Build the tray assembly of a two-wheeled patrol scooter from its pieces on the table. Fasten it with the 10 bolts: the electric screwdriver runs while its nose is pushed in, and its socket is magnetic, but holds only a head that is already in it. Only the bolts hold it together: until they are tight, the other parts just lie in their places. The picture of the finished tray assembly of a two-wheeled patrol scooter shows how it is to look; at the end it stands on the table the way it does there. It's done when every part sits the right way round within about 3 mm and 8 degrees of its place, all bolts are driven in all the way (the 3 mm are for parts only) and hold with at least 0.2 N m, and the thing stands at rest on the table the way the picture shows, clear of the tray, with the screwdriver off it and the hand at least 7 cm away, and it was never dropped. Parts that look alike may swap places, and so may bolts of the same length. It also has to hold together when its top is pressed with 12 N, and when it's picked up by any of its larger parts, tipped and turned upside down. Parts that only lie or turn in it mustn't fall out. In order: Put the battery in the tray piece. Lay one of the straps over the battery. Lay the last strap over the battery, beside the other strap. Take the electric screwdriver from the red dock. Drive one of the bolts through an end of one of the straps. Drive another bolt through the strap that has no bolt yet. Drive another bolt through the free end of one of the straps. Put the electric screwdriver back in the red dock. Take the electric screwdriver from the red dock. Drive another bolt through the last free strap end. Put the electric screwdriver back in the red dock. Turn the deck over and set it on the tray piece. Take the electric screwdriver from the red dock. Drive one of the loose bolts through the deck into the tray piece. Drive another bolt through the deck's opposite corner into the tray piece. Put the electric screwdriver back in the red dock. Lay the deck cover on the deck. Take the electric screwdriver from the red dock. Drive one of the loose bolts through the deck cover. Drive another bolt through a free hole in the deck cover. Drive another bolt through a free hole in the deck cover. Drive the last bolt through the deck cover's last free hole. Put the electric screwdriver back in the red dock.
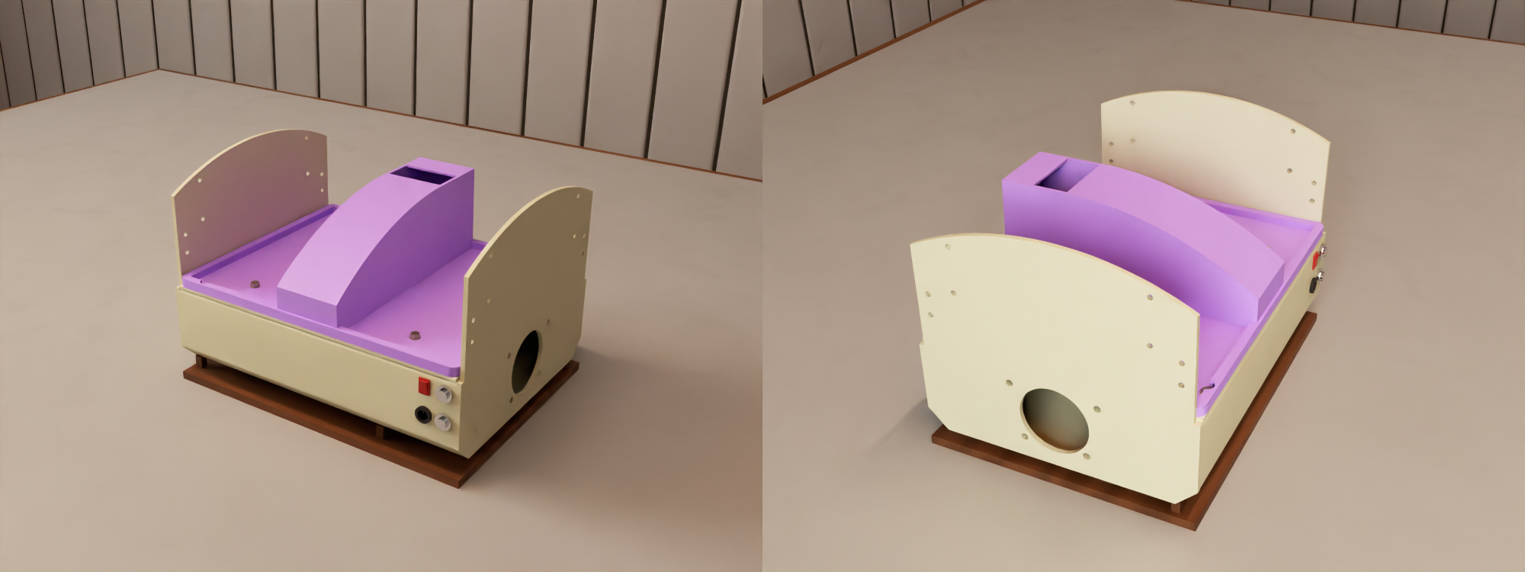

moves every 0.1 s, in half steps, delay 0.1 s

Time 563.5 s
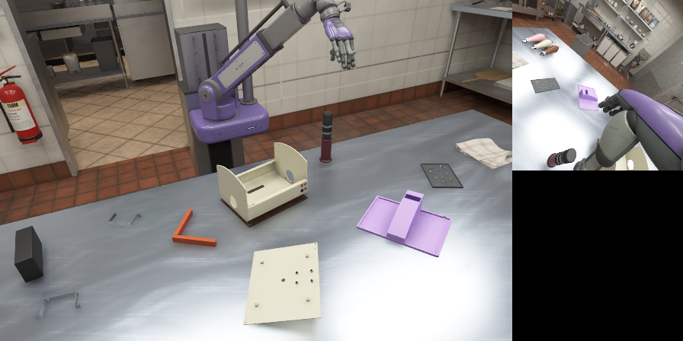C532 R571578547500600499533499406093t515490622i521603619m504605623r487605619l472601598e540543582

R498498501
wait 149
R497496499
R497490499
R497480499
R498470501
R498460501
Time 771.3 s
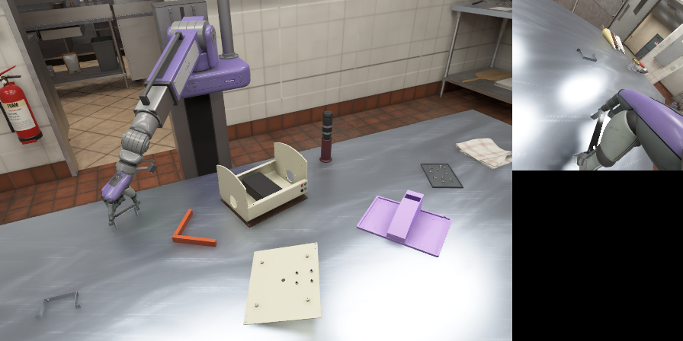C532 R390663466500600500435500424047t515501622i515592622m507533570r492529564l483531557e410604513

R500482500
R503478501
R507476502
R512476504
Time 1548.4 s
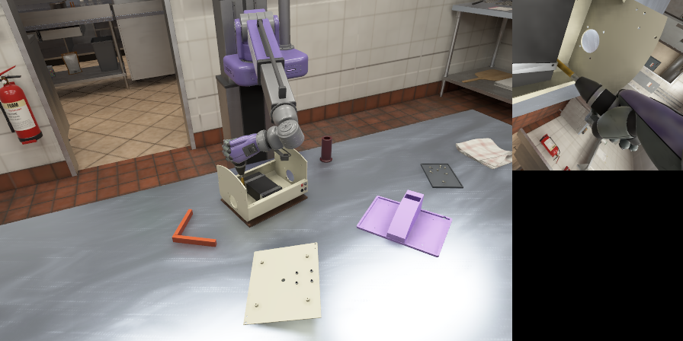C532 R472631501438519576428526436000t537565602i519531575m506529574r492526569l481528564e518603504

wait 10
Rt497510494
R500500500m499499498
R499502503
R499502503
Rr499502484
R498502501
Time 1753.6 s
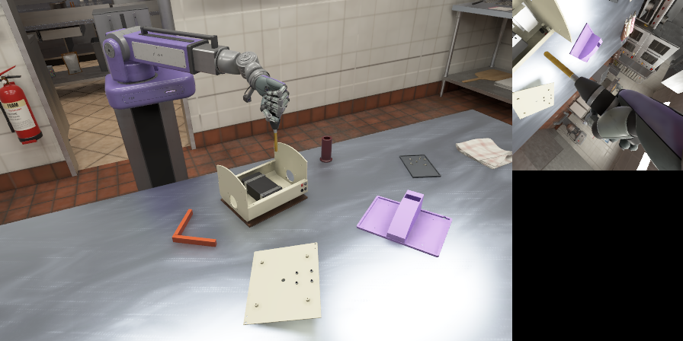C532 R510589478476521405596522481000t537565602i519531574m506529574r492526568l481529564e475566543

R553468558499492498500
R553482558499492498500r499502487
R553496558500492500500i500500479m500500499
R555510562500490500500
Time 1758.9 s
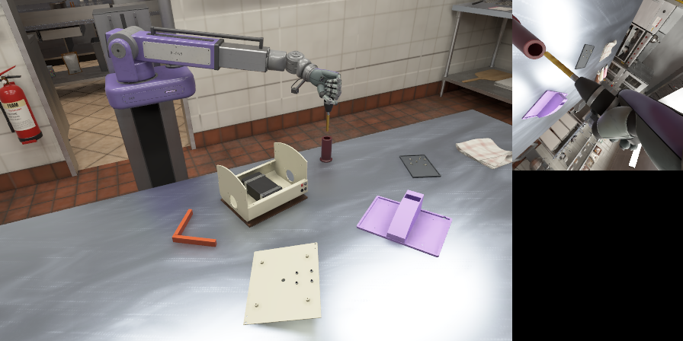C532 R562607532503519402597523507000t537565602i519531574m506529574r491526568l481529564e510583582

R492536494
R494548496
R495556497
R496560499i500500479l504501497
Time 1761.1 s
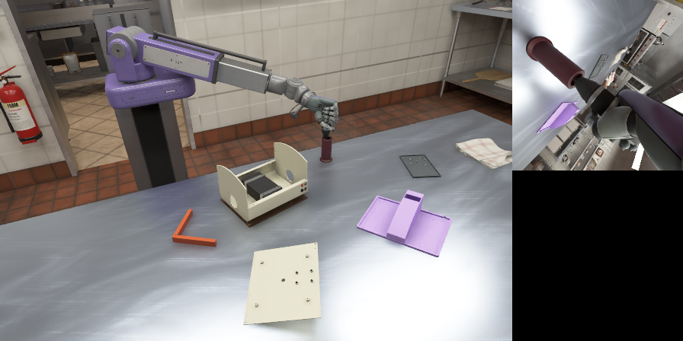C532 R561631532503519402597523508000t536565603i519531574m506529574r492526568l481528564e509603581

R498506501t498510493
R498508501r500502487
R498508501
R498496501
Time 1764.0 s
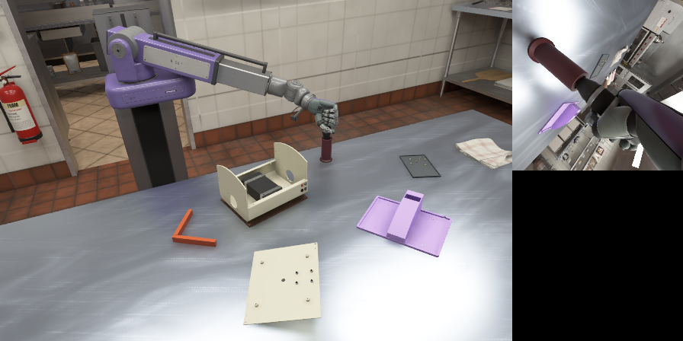C532 R561632531502519402597522506000t537566601i519531574m506529574r492526568l481529564e509605581

R498498494
R501496496
R501498497
R501498502
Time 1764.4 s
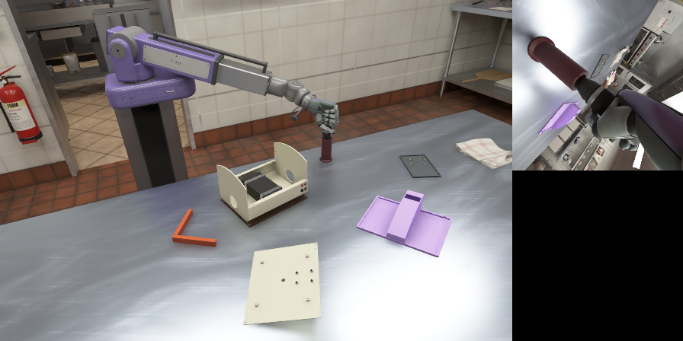C532 R561632530503520402597522507000t537566601i519531574m506529574r492526568l481529564e510605580

R498498507
hold
R497498503
hold
Rm500500498r499502488
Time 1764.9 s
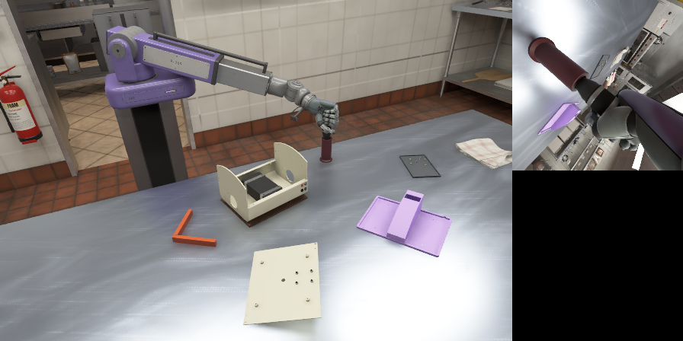C532 R561633531503519402597523507000t536565602i519531574m506529574r491526568l481529564e510605581

Rt496509495
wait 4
Ri501500479
hold
hold
Rm500501499
R496500501t497509494
R496502501
R496504501m500500499
R498496501
Rt498508495
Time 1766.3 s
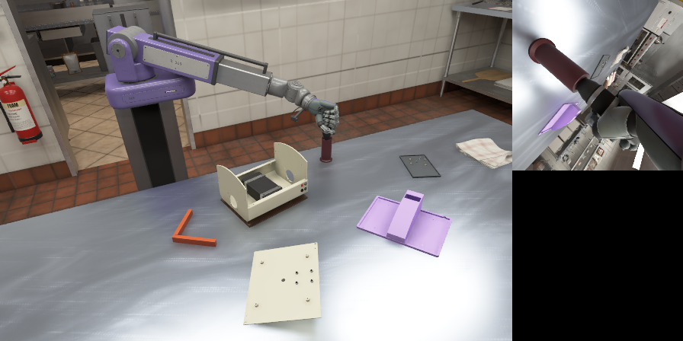C532 R561633531502520402597522507000t536566602i519531574m505529574r491526568l481529564e510605581

R496494501
hold
Rm500499499
Rr500502487
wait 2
Rm500500498
Rt498500500i500500499m500500499r499500500l500499500
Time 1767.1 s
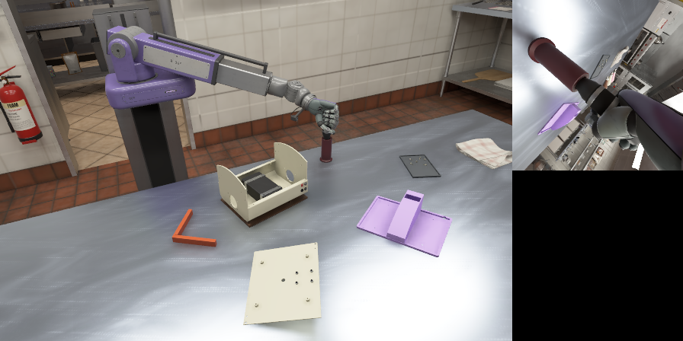C532 R561633531503519402597522507000t537565602i519531574m505529574r492526568l481529565e510605581

Rt499496504i500501507m500501503r500500501l500499500
Rt497481513i501512530m500504517r500501511l500500502
Rt487454521i503543544m499527540r498513533l498508521
Rt483442516i500567535m499555544r496551549l493533539
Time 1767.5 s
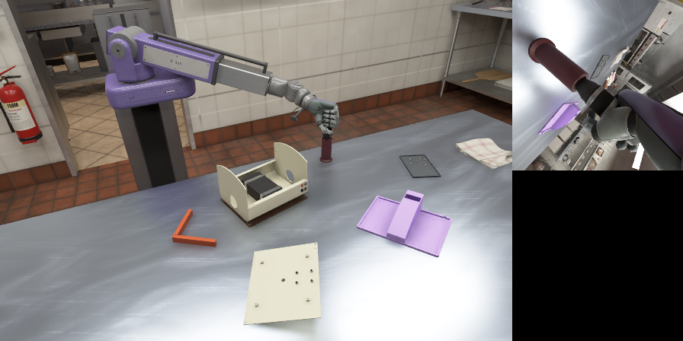C532 R561633531503519402597523507000t534545616i520543605m505535594r490528584l479529571e510605581

R498498501500500500500t482449507i500557515m499562530r497572537l493559533
Rt489467498i502529499m499549509r498564514l494559514
Rt493484497i501512497m500525500r499530499l497539498
Rm500513498r500512497l500518494
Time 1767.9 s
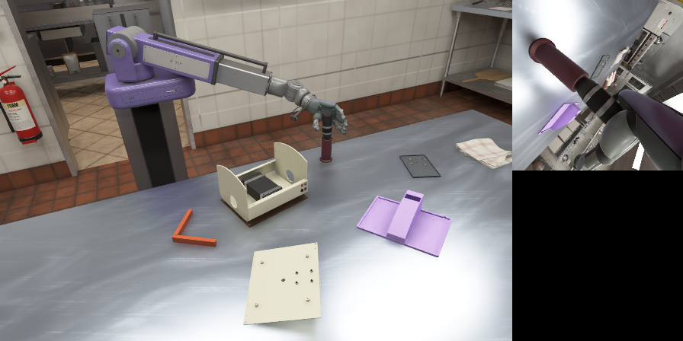C532 R561633531503519402597523507093t516492622i521600620m504600623r488600621l472592603e510605581

Rm500505500r500505498l500510495
Rt500499500m500503500r500504499
hold
hold
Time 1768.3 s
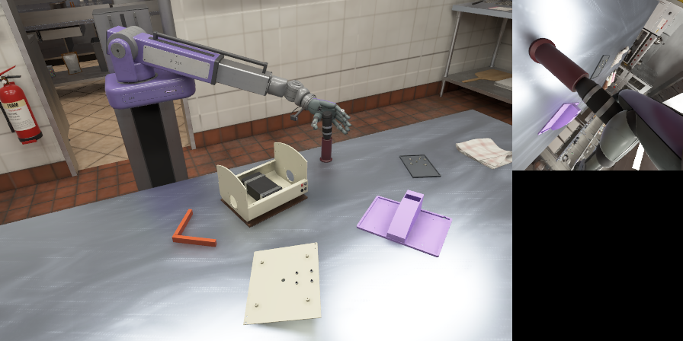C532 R561633531503519402597523507093t515490622i521604619m504605623r488605619l471601599e510605581

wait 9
R499496503500498500500
R498492507
R498488511
R497486516
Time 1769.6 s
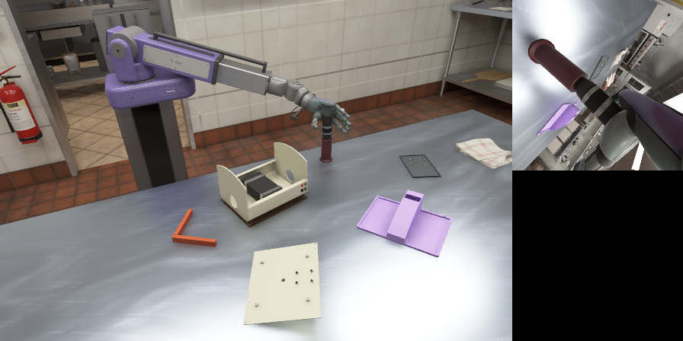C532 R561632533504519402597523508093t515490622i521604619m504605623r488605620l471602598e509604582

R498482518
R498480520
R498478518
R497476516
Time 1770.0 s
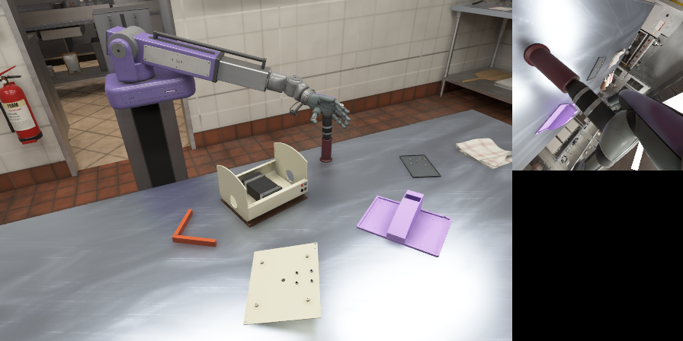C532 R561628536504519402597523508093t515490622i521604619m504605623r488605620l471602598e509601585

R496474514
R498472511
R499472509
R499472509
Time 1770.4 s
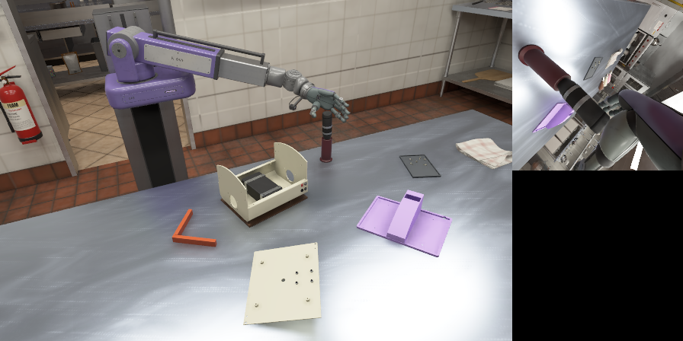C532 R561623539504519402597523508093t515490622i521604619m504605623r488605620l471602598e509597587

R499472509
R497472510
R496472508
R498472507
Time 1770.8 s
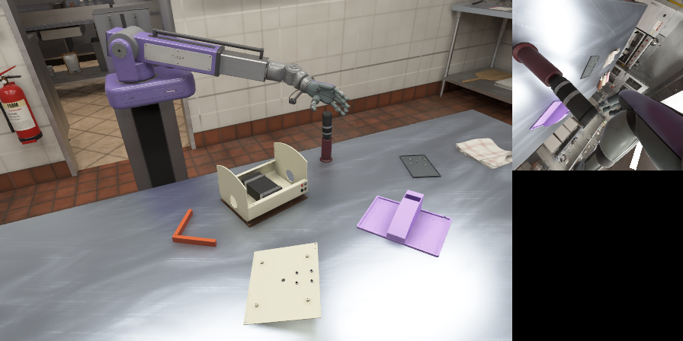C532 R561618541504519402597523508093t515490622i521604619m504605623r488605620l471602598e508592589

R499470509
R499470509
R498472507
R496474501501502497500
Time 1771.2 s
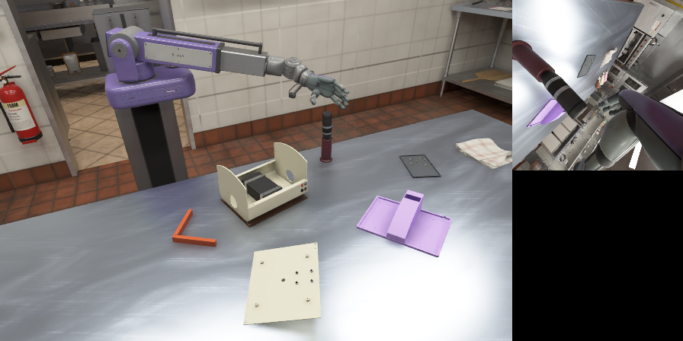C532 R561613542504519402597523508093t515490622i521604619m504605623r488605620l471602598e508588590

R493476492504506494500
R488480479509510490500
R483488463513512487500
R479494452516514484500
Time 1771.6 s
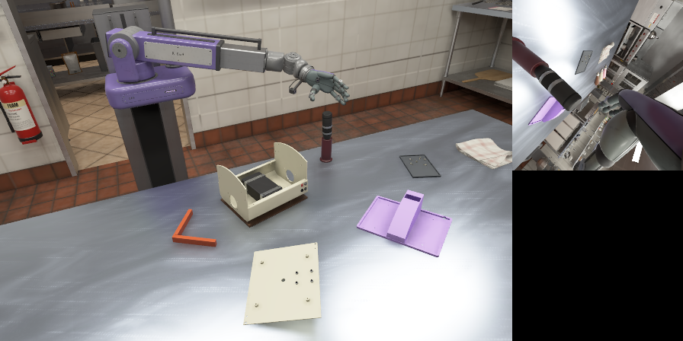C532 R559609539499525403599517504093t515490622i521604619m504605623r488605620l471602598e508584587

R478502446518516483500
R479508444519518481500
R478514442519518481500
R478520440519518481500
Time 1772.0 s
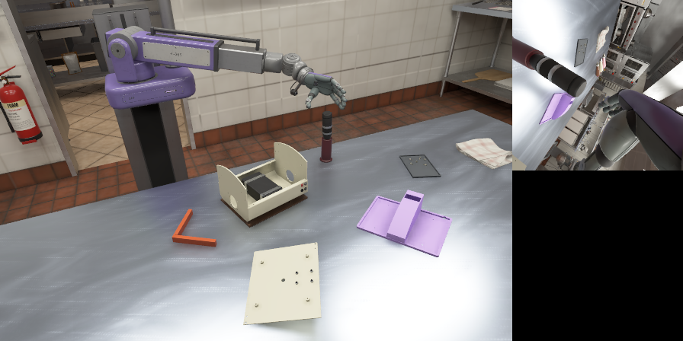C532 R555611528492537408600504493093t515490622i521604619m504605623r488605620l471602598e506583578

R476524443519518481500
R479524450518516483500
R485520461513512487500
R489514474508508491500
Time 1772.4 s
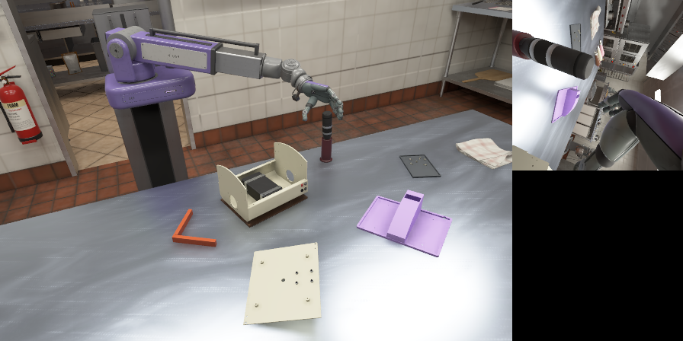C532 R551616519488548413598495483093t515490622i521604619m504605623r488605620l471602598e505585571

R494506487
R497500497502502499500
hold
hold
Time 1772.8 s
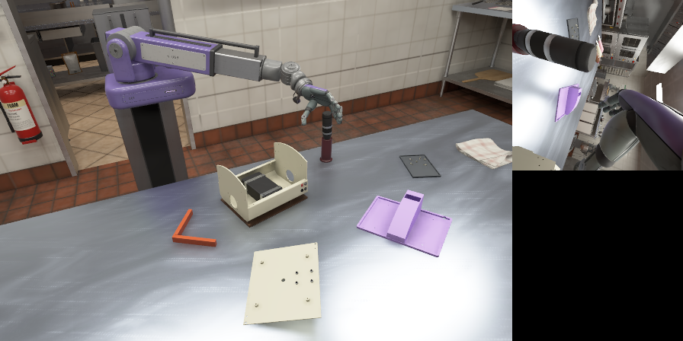C532 R550618516486551415598493480093t515490622i521604619m504605623r488605620l471602598e505586568

hold
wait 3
B501498500
B504488500
B508473500
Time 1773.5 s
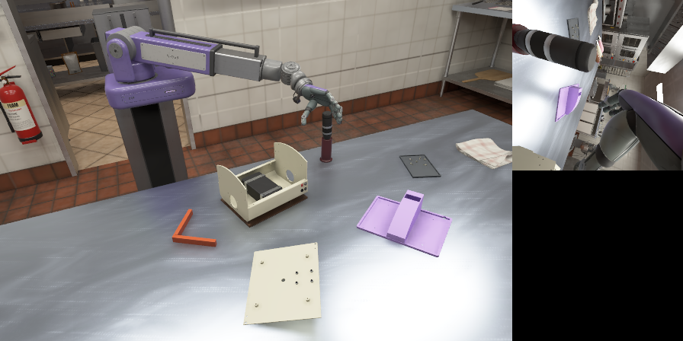C532 R549618515486551415598494480093t515490622i521604619m504605623r488605620l471602598e503586567

B512460500
B515452500
B516450501
B515453501
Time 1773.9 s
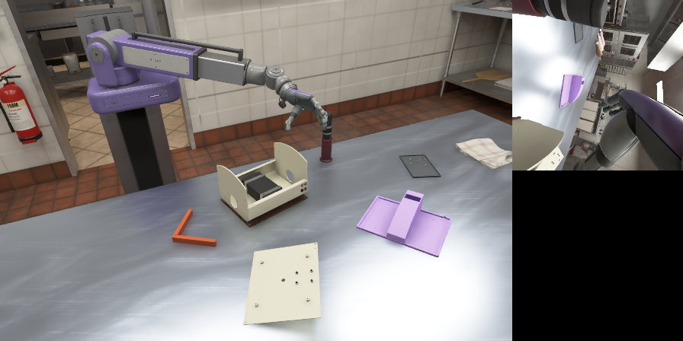C532 R532618503486551415598493480093t515490622i521604619m504605623r488605620l471602598e487586554

B512462500
B508475500
B503489500
hold
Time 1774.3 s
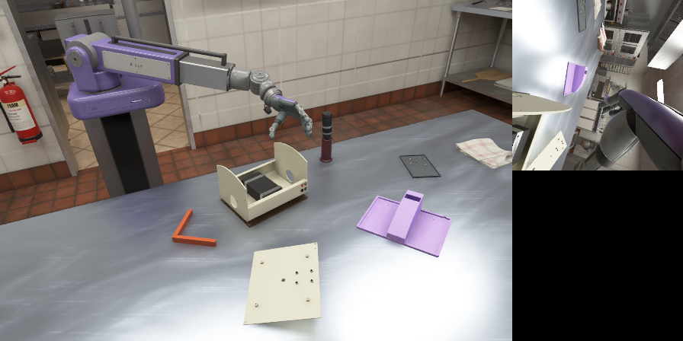C532 R522618495487551415598493481093t515490622i521604619m504605623r488605620l471602598e477586547

hold
hold
R495496497
hold
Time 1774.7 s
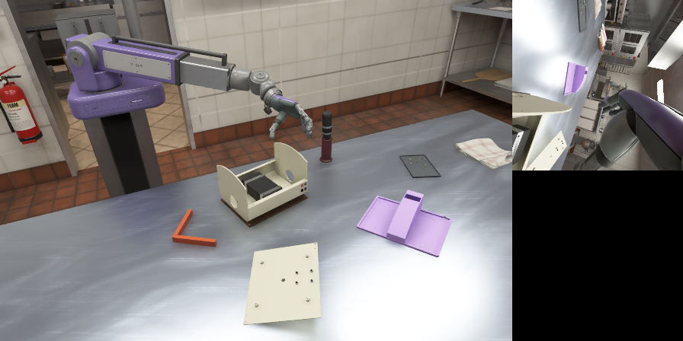C532 R523618496486551415598493480093t515490622i521604619m504605623r488605620l471602598e477586547

hold
hold
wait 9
R496498495501502497500
R492498482506506494500
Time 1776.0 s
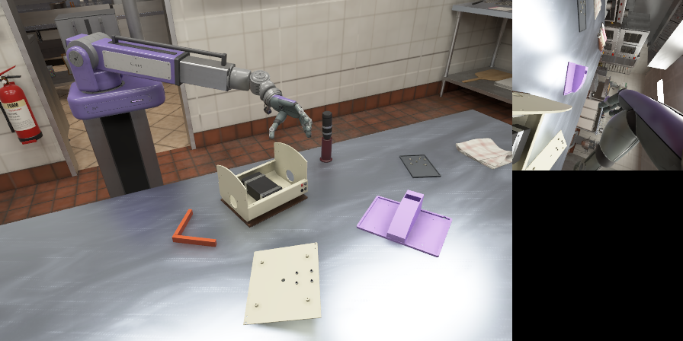C532 R522618495486551415598493480093t515490622i521604619m504605623r488605620l471602598e477586547

R483498463513510487500
R476498441519518481500
R469500422525524475500
R465502404530528471500
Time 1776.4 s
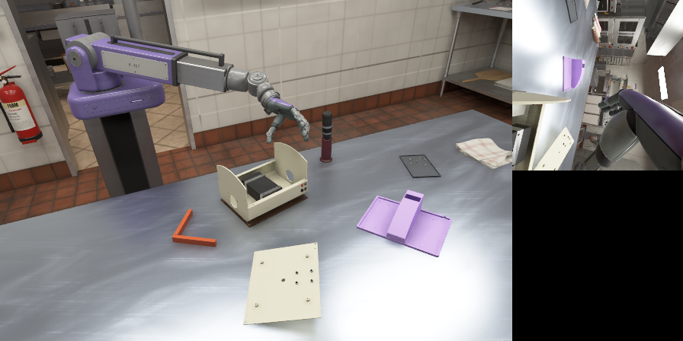C532 R518618485484563424593484468093t515490622i521604619m504605623r488605620l471602598e475584537

R461502397531530468500
R458500394533532466500
R456500397533532466500
R456500397533532466500
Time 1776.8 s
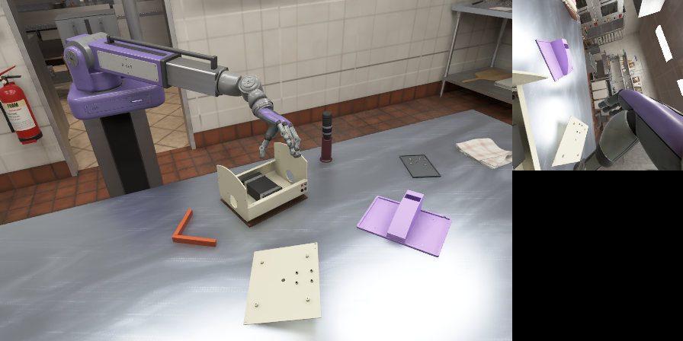C532 R511620465487582444579475444093t515490622i521604619m504605623r488605620l471602598e470580517

R456500397533532468500
R456504397533532468500
R457514398531530468500
R460528406530528469500
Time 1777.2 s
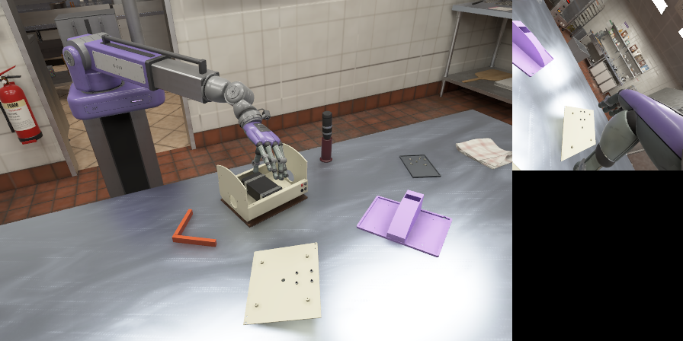C532 R503622445497594467558475423093t515490622i521604619m504605623r488605620l471602598e464578495

R463544415526526472500
R467560422525524475500
R469572428521522476500
R469580433522522478500
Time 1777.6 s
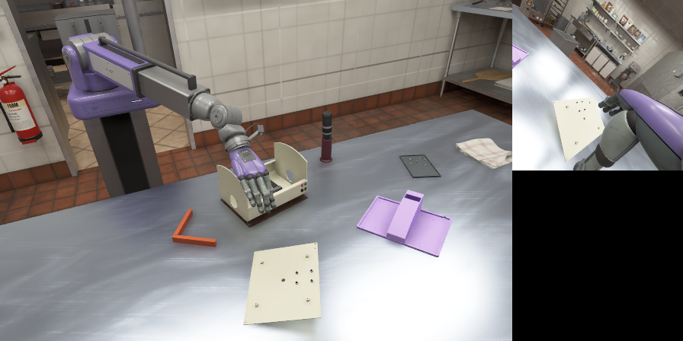C532 R497634429511598484540481410093t515490622i521604619m504605623r488605620l471602598e458586477

R471578438520520478500
R473572446517518482500
R479558456514514485500
R484542472509510490500
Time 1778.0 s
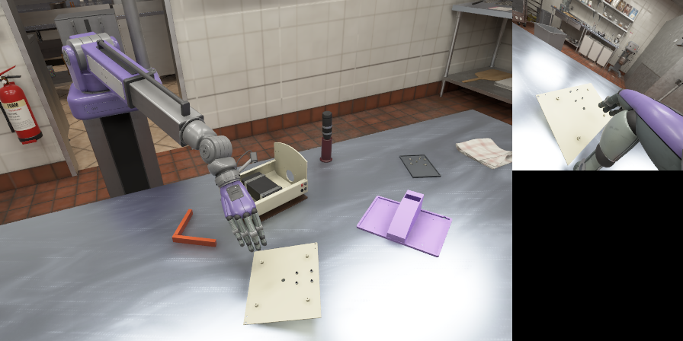C532 R492648418522597495526489404093t515490622i521604619m504605623r488605620l471602598e453598464

R490524482504506494500
R494510494501502497500
hold
hold
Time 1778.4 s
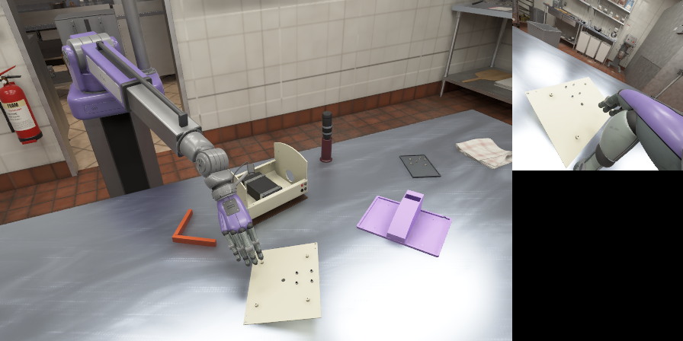C532 R491652416525597496523490403093t515490622i521604619m504605623r488605620l471602598e452601461

R498496501
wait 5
Ri499500500m500490501r500496501l500499500
Ri497500500m500467497r500475503l501488505
Ri495500500m501443480r501448492l504463506
Ri495500500m502448469r503435465l508441488
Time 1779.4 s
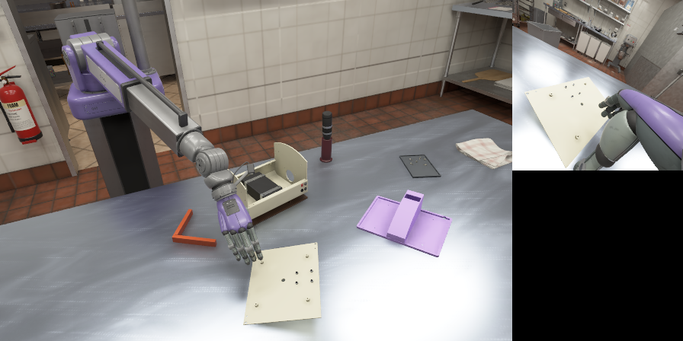C532 R491652416525597496523490403088t515490622i519604619m504583623r488590622l472594602e452601461

Rm503468473r503454458l508446471
Rr502479468l507469471
Rm500494492r501497490l503490483
Rm500496493r501499497l502498495
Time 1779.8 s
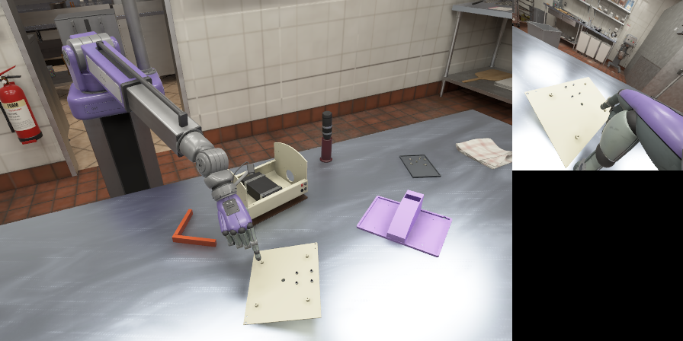C532 R491652416525597496523490403066t515490622i515604618m506539592r491532581l480533576e452601461

Rm500498495r500499497l502499497
Rr500499497l502499497
hold
Rt500502500i500498501r500500498l501500497
Rt500506500i500495502
Rt500509500i500493502
